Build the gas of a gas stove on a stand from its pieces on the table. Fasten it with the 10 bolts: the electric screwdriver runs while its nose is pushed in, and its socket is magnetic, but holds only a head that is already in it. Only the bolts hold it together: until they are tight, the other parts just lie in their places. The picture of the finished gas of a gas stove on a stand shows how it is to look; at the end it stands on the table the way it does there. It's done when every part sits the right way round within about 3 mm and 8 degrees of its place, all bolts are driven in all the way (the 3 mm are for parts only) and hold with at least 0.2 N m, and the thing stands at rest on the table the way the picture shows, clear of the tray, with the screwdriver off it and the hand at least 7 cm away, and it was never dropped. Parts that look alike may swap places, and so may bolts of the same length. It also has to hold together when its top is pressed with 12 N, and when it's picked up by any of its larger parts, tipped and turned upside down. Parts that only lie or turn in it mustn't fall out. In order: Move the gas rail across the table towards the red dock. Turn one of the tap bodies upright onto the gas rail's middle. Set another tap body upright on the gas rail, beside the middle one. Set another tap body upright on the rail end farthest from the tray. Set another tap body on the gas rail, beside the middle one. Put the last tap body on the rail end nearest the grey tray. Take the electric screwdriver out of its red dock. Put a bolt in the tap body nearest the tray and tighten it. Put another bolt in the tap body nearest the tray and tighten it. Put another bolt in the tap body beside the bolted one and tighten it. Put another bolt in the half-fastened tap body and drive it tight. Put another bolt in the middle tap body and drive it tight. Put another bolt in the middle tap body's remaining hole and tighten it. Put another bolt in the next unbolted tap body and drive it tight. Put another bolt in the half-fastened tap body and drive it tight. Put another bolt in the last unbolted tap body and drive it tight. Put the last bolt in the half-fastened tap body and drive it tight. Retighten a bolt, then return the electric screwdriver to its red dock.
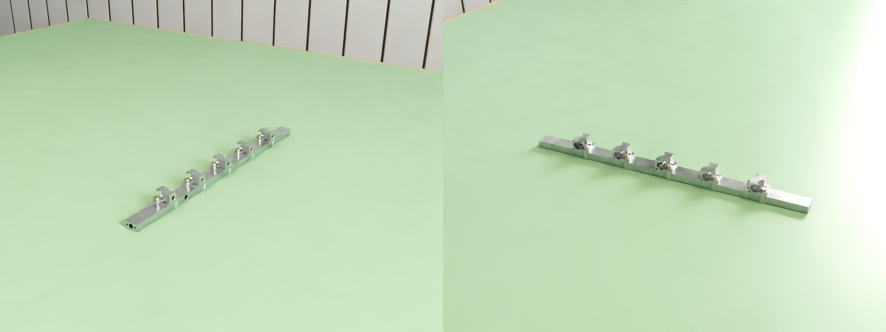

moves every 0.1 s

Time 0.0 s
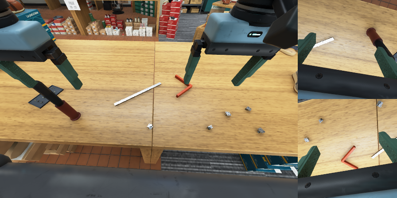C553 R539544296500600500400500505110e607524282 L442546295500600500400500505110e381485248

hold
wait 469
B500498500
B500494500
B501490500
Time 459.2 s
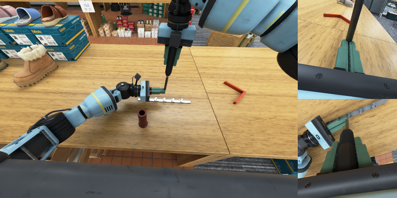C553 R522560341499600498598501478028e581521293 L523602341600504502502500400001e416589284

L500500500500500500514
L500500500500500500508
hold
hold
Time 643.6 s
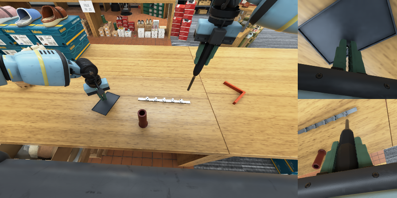C553 R551557336499600498598501478028e604519283 L434621341500600500409500458006e390532288

L508501495
L506506496
L502507499500500500514
L500505500500500500506
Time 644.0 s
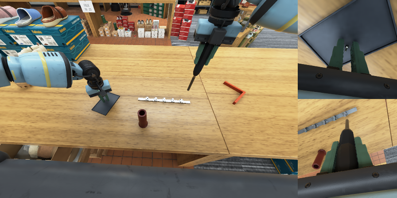C553 R551557336499600498598501478028e604519283 L437623340500600500409500458020e391533289

hold
hold
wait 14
L501499500
L501493500
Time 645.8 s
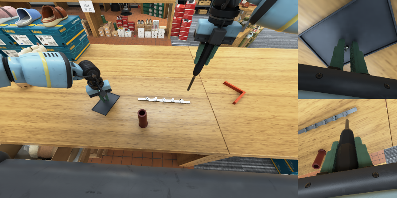C553 R551557336499600498598501478028e604519283 L437623340500600500409500458012e391533289

L500486501500500500497
L497488505500500500506
L495495510
L496499509
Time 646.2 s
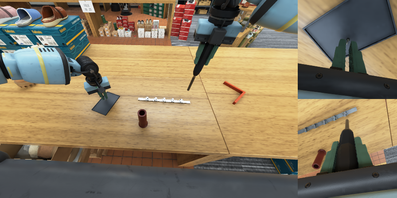C553 R551557336499600498598501478028e604519283 L436619342500600500409500458008e390532289

hold
hold
hold
hold
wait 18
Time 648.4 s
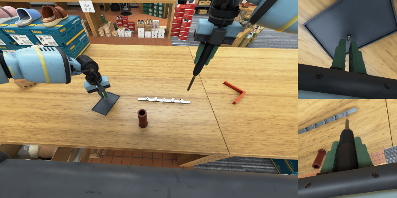C553 R551557336499600498598501478028e604519283 L435619343500600500409500458008e391532289

L500504500
L499509500500501500500
L499511500
L500509500500501500500
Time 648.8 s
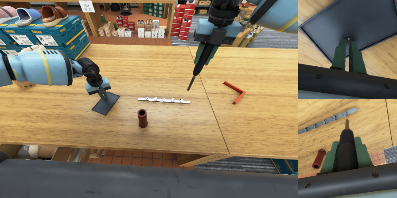C553 R551557336499600498598501478028e604519283 L435622343500600500409500459008e391534289

L500505500e503499502
L500502500
hold
L500500500500500500492
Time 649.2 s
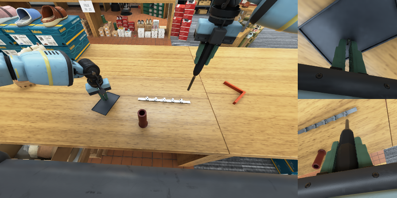C553 R551556336499600498598501478028e604519283 L435623343500600500409500459008e392533290

hold
hold
hold
hold
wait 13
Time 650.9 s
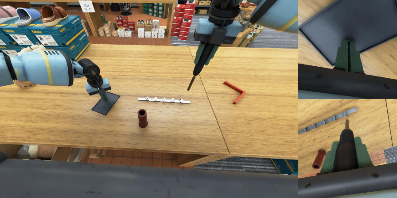C553 R551557336499600498598501478028e604519283 L435623343500600500409500459002e392533290

hold
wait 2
L500493499500499499500
L500483499500499498500
L505471499498495493500
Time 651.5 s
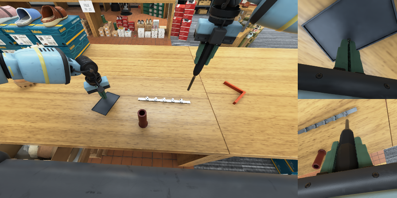C553 R551557336499600498598501478028e604519283 L435618343503600500410502457002e391532289

L514462499496490486500
L529467499494487481500
L545481498492487480500
L555492498492487480500e511509509
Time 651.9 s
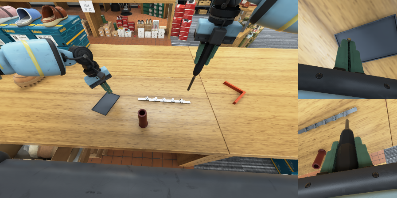C553 R551557336499600498598501478028e604519283 L451606343530595493423520440002e388532287

L559496498492488481500
L559498498492489482500
L558501496491490483500
L557500498490490483500e518518511
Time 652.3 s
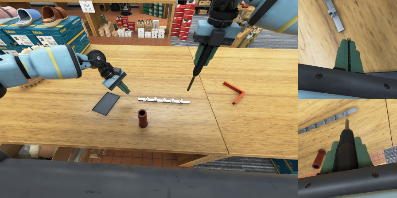C553 R551557336499600498598501478028e604519283 L476606342555582488440530425002e395539292

L556500499489490484500
L555499498489491484500
L555497498489491483500
L555498497488492484500
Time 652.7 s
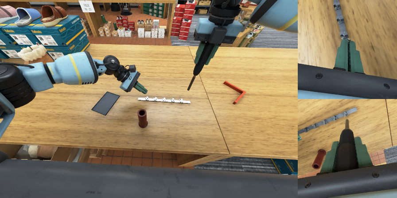C553 R551556336499600498598501478028e604519283 L500605341575564484459527413002e405548296

L555498498487492484500e529526507
L555498498487493484500
L554498498487494484500
L554499497487495484500
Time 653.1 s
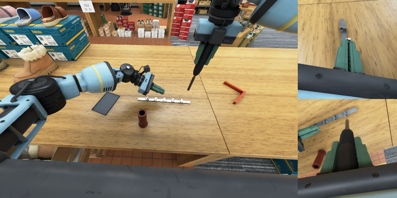C553 R551557336499600498598501478028e604519283 L524604340589541481473517405002e419560299

L554499495486495484500
L552498493486496485500
L548496491487497486500
L537497492490498490500
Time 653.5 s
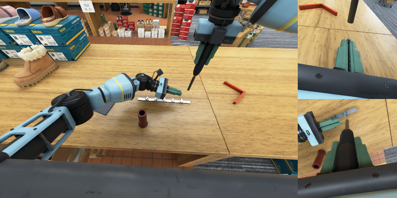C553 R551556336499600498598501478028e604519283 L546602337597516480479502402002e437573296

L524499495495499495500
L513500498498499498500
hold
hold
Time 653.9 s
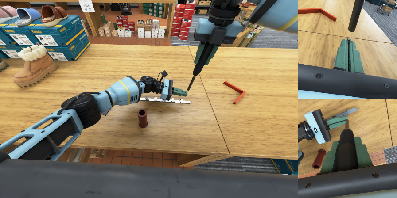C553 R551556336499600498598501478028e604519283 L551602336597513481481500402002e444576295

hold
hold
L500500499
hold
hold
hold
hold
hold
hold
hold
L500500500
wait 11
R500500500
R500504499
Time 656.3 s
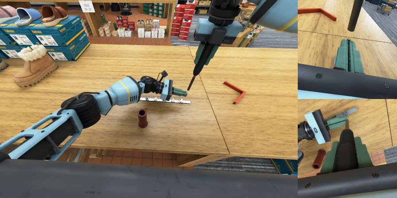C553 R551557336499600498598501478028e604519283 L551602336597513481481500402002e443576295

R500508498
R500508498
R499507499
R499506500
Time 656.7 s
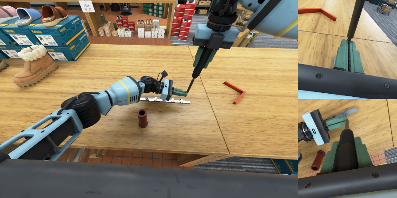C553 R551560336499600498598501478028e605521283 L551602336597513481481500402002e443576295

R500506500
R500505500
R500506500 L500497500500500499500
R500506500 L501496500500500497500
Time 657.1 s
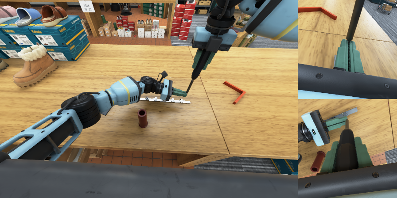C553 R551562336499600498598501478028e605522283 L551603336597514481481500402002e443576295

L501496500500500495500
L501496499499500495500
R500504499 L501496500499500495500
L501497500499500495500
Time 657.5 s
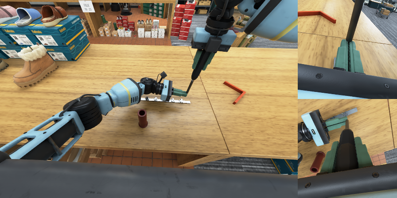C553 R551562336499600498598501478028e605522283 L551603336598508481480500402002e445578294

L501497500499500495500
hold
hold
hold
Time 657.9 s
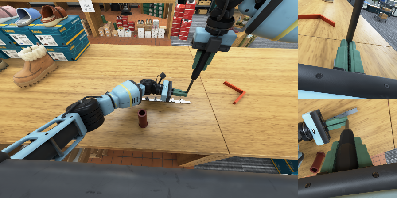C553 R551562336499600498598501478028e605522283 L551602336598505480480500402002e446579293

R500503500
R500501500
R500499499
R500499499
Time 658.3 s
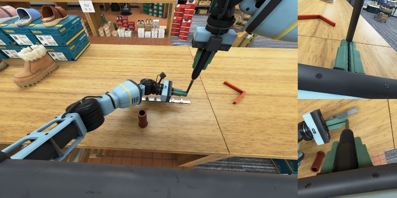C553 R551561336499600498598501478028e605522283 L551602336598504480480500402002e446579293

R500499499
hold
hold
L500500500
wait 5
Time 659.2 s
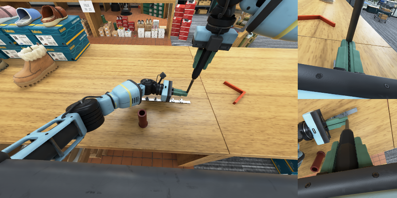C553 R551561336499600499598501478028e605521283 L551602336598504480480500402001e446579293

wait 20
L500500500500500500514
L500500500500500500508
hold
L500499500
hold
hold
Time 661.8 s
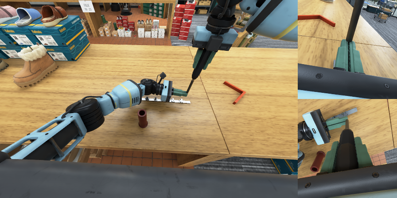C553 R551561336499600498598501478028e605521283 L551602336598504480480500402007e446579293

hold
hold
L498500500
L491500501500500501500e489496503
L484502503501499506513
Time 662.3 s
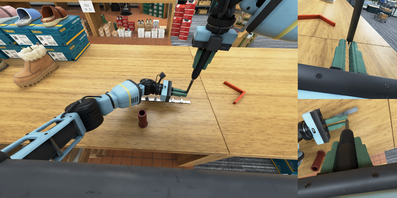C553 R550561336498600498598502478028e605522283 L550602336598505480480500402008e444578293

L479507504502498515500
L477512502503497522520
L479516502503495526500
R500501500 L484520502503495527500
